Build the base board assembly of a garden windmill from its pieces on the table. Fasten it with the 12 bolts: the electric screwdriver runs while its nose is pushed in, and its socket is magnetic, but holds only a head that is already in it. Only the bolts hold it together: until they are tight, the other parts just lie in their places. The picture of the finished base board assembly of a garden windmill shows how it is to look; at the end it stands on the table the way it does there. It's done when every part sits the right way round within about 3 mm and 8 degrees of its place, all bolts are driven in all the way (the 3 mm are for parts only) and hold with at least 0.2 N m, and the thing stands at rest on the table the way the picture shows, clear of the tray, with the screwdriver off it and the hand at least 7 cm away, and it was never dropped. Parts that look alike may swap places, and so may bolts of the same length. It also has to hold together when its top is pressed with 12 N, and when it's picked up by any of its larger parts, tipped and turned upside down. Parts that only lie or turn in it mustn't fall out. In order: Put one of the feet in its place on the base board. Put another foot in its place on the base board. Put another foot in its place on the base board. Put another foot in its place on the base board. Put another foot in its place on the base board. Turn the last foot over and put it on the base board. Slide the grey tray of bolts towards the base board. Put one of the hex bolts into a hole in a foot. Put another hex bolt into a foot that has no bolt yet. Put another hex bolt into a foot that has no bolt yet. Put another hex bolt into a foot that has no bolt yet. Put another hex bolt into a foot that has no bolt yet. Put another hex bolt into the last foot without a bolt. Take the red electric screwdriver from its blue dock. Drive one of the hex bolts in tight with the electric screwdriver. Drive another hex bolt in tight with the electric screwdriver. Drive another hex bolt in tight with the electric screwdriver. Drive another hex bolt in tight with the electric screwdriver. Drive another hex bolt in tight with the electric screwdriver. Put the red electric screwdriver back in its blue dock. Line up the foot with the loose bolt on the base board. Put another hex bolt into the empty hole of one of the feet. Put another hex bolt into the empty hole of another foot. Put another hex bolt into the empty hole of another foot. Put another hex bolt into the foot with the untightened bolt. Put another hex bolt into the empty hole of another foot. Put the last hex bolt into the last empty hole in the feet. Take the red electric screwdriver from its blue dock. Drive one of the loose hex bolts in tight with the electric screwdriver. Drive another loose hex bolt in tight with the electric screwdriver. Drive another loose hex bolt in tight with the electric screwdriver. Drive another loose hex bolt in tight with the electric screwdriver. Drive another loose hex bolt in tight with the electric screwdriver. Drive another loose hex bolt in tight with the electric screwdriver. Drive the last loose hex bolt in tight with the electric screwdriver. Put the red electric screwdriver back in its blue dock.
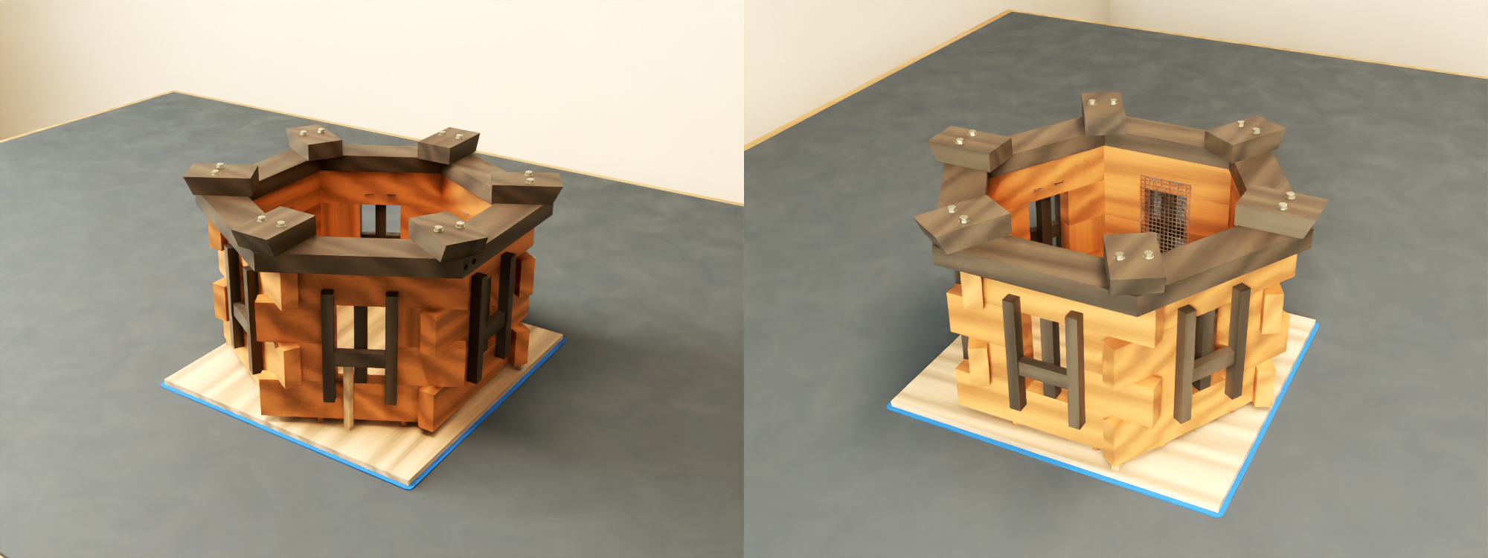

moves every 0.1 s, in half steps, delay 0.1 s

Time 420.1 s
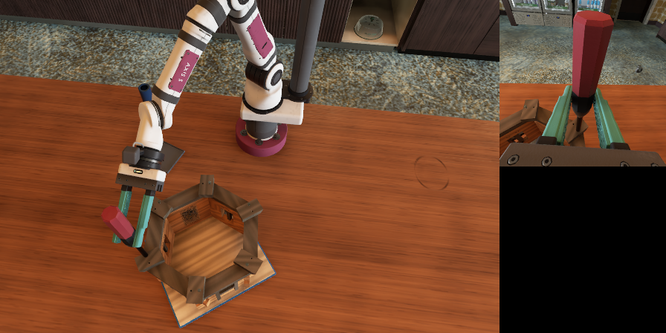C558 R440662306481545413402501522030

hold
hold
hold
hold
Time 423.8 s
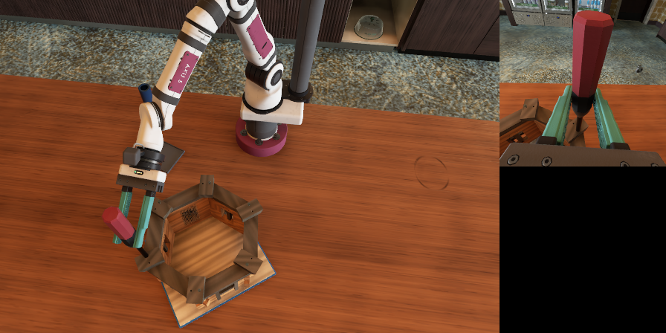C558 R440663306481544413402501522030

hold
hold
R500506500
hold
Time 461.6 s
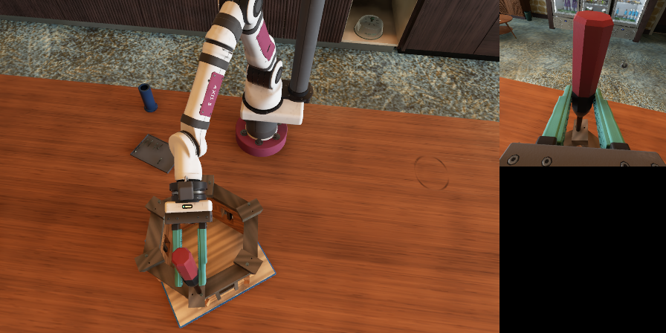C558 R472662287504542409400500496030

hold
hold
hold
hold
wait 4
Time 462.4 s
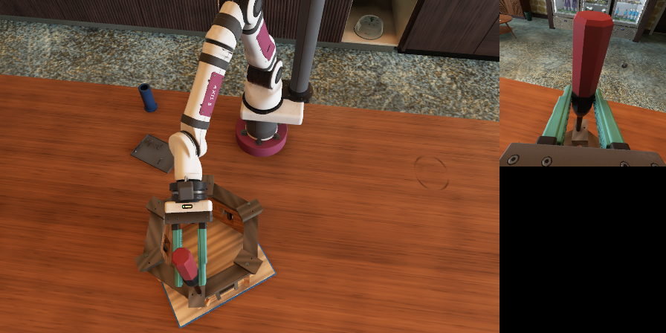C558 R472662287504542409400501496030

hold
hold
hold
hold
hold
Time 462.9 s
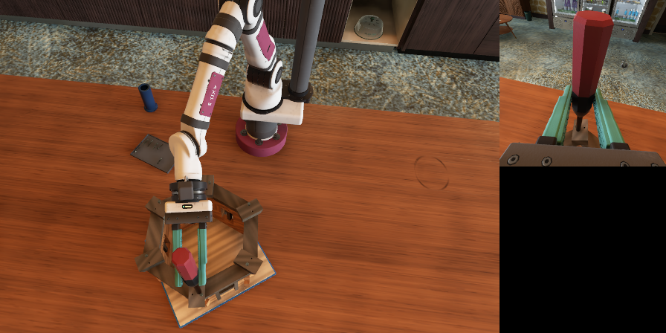C558 R472662287504542409400500496030

hold
hold
hold
hold
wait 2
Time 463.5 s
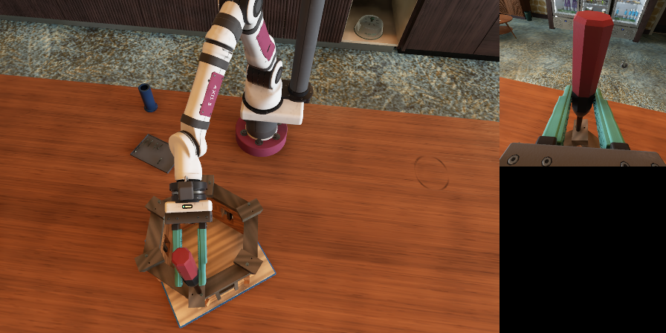C558 R472662287504542409400500496030

hold
hold
hold
hold
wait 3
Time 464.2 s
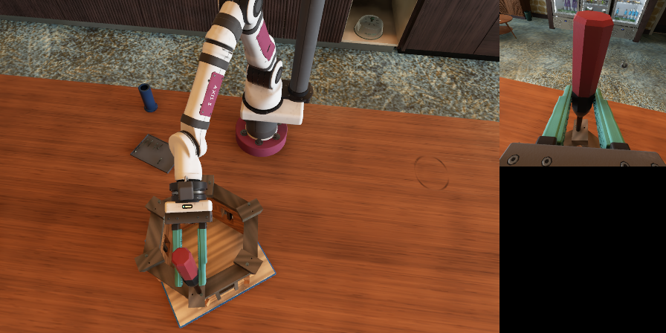C558 R472662287504542409400501496030

hold
hold
hold
hold
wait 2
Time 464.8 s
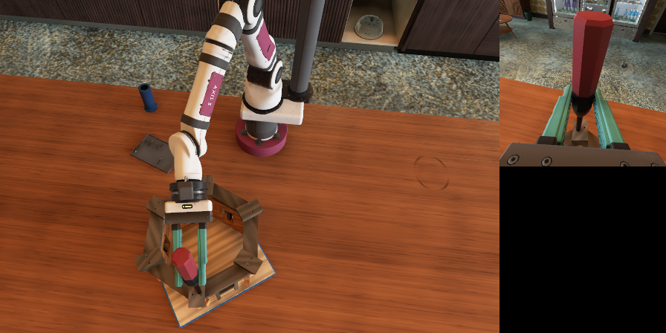C558 R472662287504542409400501496030

hold
hold
hold
hold
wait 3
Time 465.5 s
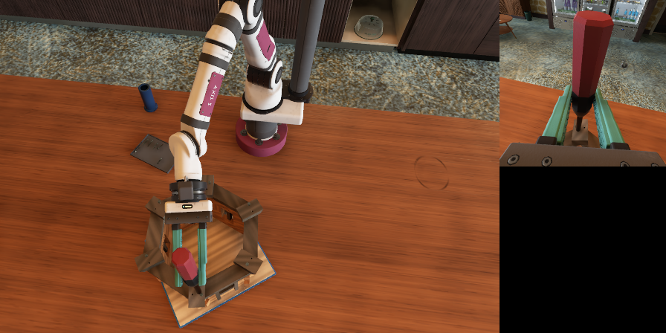C558 R472662287504542409400500496030

hold
hold
hold
hold
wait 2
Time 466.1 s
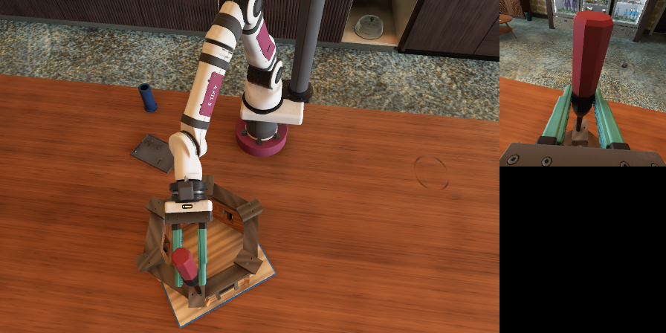C558 R472662287504542409400500496030

hold
hold
hold
hold
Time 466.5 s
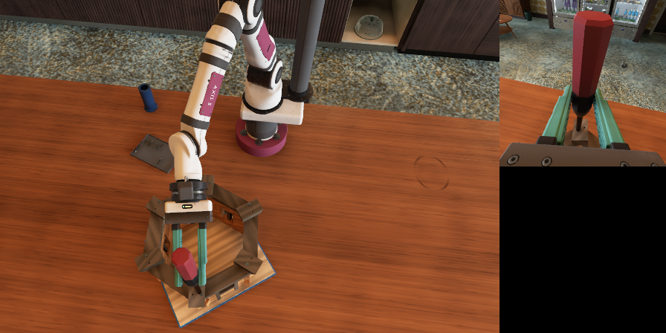C558 R472662287504542409400500496030

hold
hold
hold
hold
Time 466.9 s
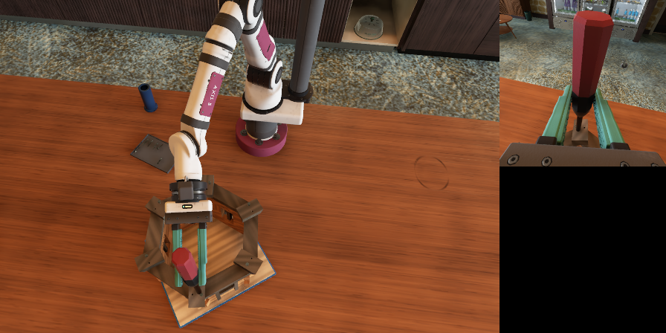C558 R472662287504542409400500496030

hold
hold
hold
hold
hold
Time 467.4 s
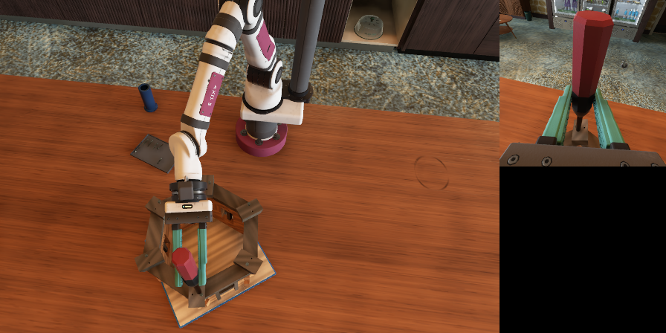C558 R472662287504542409400501496030

hold
hold
hold
hold
hold
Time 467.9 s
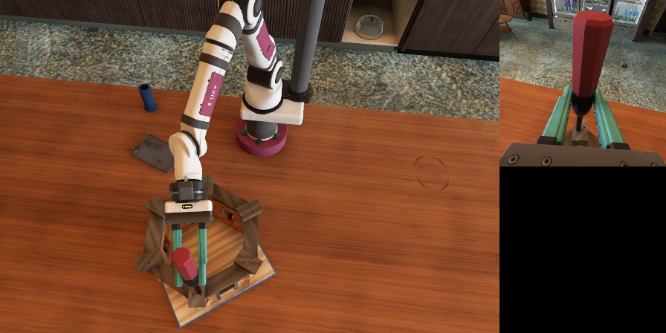C558 R472662287504542409400500496030

hold
hold
hold
hold
hold
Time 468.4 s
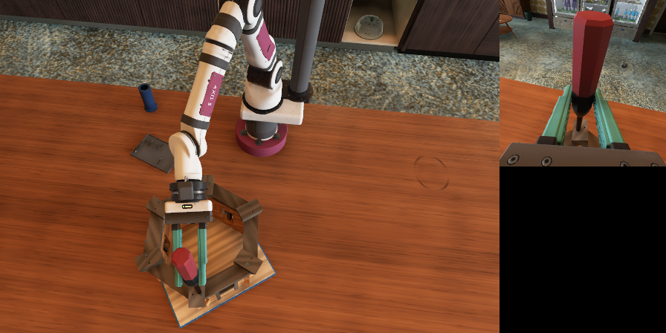C558 R472662287504542409400500496030

hold
hold
hold
hold
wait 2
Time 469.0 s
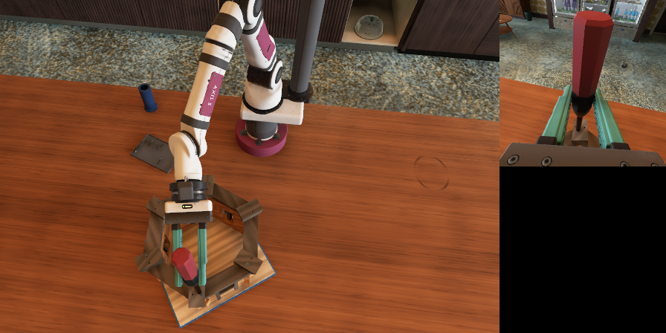C558 R472662287504542409400500496030

hold
R500516500
R500514500
hold
